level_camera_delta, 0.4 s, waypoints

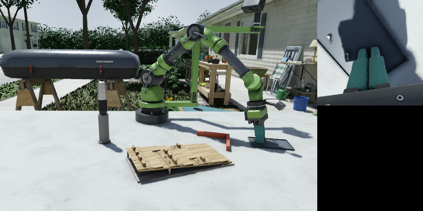R 401 341 856, 17 98 -13, -61 0 -79, 6. Camera 359, 0 24 97, 100 -1 0

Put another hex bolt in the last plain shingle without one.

R498481499500493500501
